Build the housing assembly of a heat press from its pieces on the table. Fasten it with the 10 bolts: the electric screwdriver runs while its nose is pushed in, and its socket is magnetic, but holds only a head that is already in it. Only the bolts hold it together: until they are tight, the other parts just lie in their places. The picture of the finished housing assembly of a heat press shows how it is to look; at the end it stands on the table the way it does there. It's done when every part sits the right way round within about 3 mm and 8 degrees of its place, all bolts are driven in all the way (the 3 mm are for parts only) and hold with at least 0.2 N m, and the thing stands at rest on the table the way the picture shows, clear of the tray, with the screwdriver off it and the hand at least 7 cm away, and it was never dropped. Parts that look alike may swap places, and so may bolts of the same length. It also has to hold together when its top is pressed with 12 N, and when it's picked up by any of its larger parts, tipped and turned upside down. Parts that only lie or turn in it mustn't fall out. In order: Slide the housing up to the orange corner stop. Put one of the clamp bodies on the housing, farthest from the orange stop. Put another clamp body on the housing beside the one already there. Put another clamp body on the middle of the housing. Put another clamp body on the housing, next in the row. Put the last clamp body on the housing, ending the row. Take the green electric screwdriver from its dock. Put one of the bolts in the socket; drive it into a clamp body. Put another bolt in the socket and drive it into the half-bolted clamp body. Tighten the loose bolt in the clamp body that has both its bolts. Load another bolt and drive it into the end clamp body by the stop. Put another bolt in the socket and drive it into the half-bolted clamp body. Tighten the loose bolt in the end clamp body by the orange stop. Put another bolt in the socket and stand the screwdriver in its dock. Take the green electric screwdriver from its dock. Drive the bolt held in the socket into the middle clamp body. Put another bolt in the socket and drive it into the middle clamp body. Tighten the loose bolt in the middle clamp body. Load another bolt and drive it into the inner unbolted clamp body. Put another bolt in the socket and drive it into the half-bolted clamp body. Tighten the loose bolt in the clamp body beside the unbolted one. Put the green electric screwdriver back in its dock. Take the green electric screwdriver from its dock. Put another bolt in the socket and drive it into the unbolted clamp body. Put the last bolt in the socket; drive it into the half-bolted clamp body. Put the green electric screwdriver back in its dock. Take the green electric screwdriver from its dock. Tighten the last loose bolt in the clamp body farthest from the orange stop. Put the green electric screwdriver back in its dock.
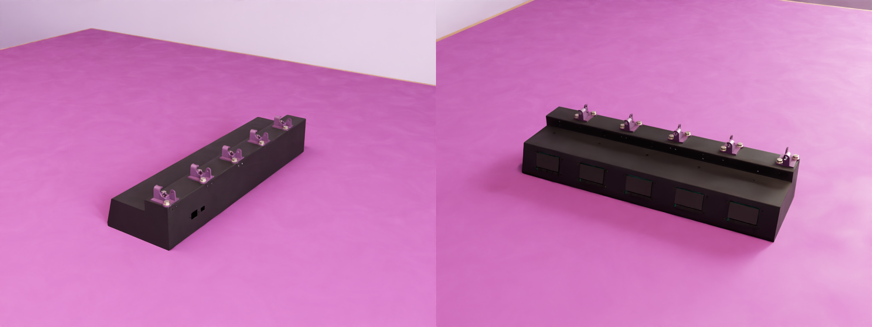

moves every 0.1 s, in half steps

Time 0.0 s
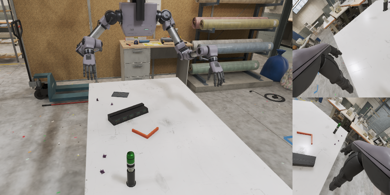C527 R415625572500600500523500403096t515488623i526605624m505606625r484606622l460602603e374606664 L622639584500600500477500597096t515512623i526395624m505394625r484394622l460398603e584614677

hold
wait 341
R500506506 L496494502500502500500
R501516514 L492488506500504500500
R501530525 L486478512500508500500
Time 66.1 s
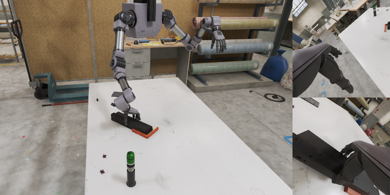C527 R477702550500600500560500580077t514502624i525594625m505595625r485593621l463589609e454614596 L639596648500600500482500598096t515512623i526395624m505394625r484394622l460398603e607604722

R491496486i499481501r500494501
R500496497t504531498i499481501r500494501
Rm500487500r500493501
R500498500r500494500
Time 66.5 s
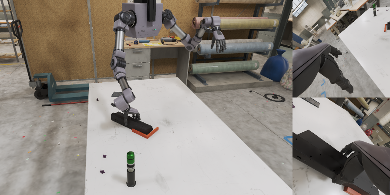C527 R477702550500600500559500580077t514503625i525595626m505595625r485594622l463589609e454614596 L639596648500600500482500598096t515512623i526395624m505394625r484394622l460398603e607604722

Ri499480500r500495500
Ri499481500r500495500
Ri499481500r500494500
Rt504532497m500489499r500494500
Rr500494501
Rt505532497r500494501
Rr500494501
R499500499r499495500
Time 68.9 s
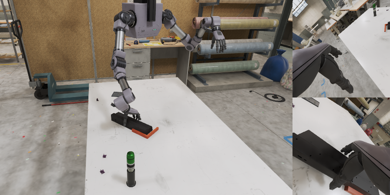C527 R477702549500600500560500580096t515489623i526606624m505607625r484606622l462596606e455614596 L639596648500600500482500598096t515512623i526395624m505394625r484394622l460398603e607604722

Rl499506497
Rl499506497
hold
hold
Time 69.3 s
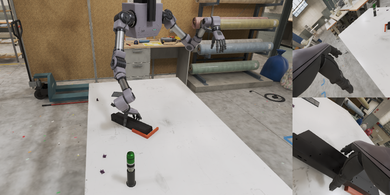C527 R477702550500600500560500580096t515488623i526606624m505607625r484606622l460602603e455614596 L639596648500600500482500598096t515512623i526395624m505394625r484394622l460398603e607604722

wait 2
R500498500
R500494500
R500484500
R501470499
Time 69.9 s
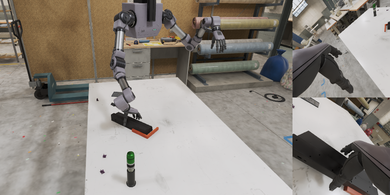C527 R477701550500600500560500580096t515488623i526606624m505607625r484606622l460602603e453615597 L639596648500600500482500598096t515512623i526395624m505394625r484394622l460398603e607604722

R503452500
R499438501
R497432503
R497428503
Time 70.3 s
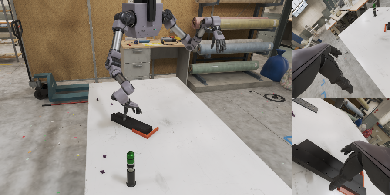C527 R477688550499600500560501580096t515488623i526606624m505607625r484606622l460602603e443616600 L639596648500600500482500598096t515512623i526395624m505394625r484394622l460398603e607604723

R497434500
R499448499
R500466497
R501484499
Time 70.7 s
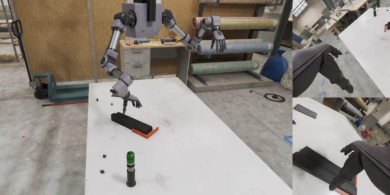C527 R477677550499600500560501580096t515488623i526606624m505607625r484606622l460602603e436614600 L639596648500600500482500598096t515512623i526395624m505394625r484394622l460398603e607604723

hold
hold
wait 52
Rm500491500r500498501
Rm500469494r502476500l502490505
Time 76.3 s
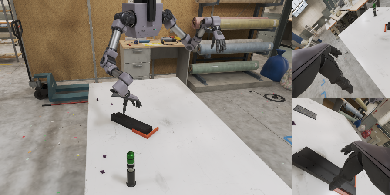C527 R477676549500600500560500580096t515488623i526606624m505605625r484606622l460602603e436614600 L639596648500600500482500598096t515512623i526395624m505394625r484394622l460398603e607604722

Ri500499500m500447474r505446484l508461504
Rm500449454r504441458l513439483
Rm500470457r502462446l510449455
Rm500491475r500488464l504476457
